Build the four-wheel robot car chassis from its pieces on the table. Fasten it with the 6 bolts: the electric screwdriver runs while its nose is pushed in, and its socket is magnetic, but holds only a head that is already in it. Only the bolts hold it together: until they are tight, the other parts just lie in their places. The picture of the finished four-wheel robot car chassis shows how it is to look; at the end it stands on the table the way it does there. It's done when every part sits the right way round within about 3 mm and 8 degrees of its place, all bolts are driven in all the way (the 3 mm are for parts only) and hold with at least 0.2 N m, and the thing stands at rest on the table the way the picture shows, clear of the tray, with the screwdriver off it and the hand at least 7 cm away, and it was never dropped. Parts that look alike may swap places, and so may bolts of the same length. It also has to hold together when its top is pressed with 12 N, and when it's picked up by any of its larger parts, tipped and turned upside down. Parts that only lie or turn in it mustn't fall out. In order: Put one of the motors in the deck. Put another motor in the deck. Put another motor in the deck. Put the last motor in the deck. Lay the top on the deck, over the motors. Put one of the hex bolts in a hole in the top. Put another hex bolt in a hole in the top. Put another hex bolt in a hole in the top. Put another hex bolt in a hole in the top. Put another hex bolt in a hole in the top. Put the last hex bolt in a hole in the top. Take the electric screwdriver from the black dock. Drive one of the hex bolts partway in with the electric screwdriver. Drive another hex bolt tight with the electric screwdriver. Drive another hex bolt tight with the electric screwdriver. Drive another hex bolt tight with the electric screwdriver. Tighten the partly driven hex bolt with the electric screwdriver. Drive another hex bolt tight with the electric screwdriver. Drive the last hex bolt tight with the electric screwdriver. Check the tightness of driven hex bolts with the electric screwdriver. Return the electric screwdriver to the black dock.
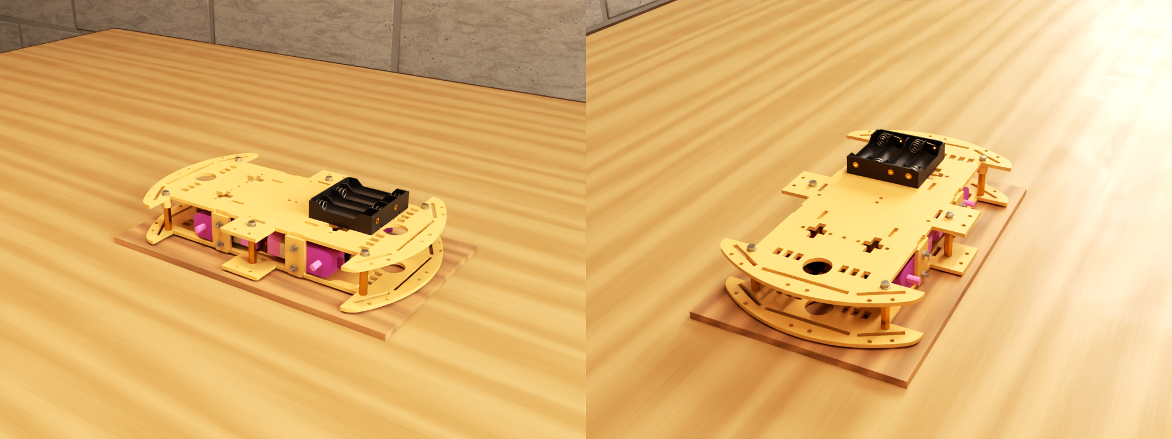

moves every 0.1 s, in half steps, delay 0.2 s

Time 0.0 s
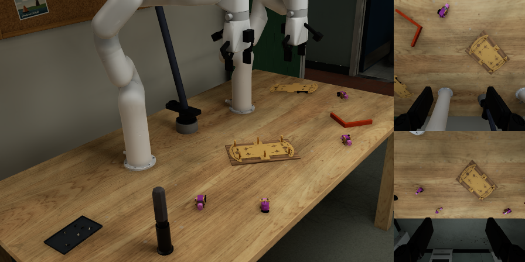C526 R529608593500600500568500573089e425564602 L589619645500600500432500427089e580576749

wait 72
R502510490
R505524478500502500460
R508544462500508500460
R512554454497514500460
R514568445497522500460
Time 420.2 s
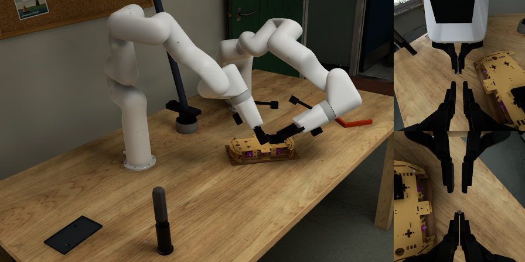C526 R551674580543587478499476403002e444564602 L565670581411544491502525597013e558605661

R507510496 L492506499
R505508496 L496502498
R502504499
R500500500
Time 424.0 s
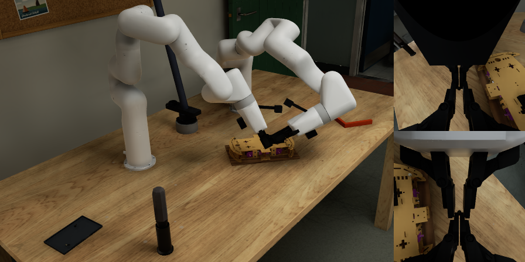C526 R553677579544587477498476403002e448565604 L561672580411544491502525597013e555604661

L496504498
L497504500
L497502500
L496502501
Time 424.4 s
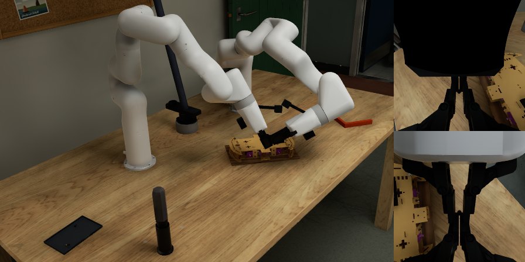C526 R553677579544587477498476403002e448565604 L559673580411544491502525597013e555604661

L497500500
hold
L500500500501498502487
L500500500
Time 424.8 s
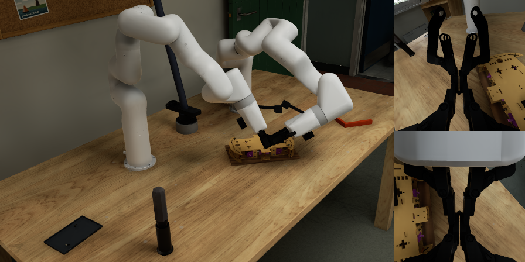C526 R553677579544587477498476403002e448565604 L559673580411544491502525597013e554604661

L500500500500500500500
hold
hold
hold
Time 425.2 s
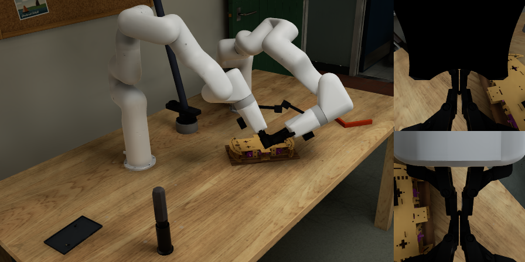C526 R553677579544587478498476403002e448565604 L559673580410543490502525597007e554604661

hold
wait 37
R500500500500500500514
R500500500500500500504
R498498501
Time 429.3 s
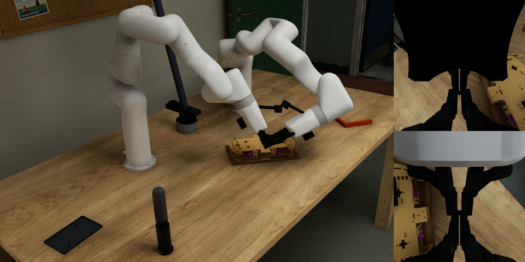C526 R553677579544587478498476403002e448565604 L559673580410544491502525597006e554604661

R492484506
R482468507
R468456495
R452454482
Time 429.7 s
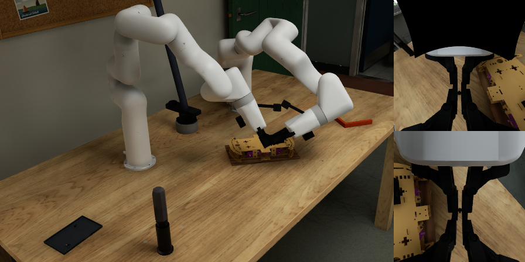C526 R551673580544587478498476403010e443564601 L559673580410543491502525597006e554604661

R436460460e396508436 L504496505
R425466440 L502492512500502497500
R419472427503502503500 L484496521501504489500
R418470428504504502500e378542458 L459504529503510479500e442466514
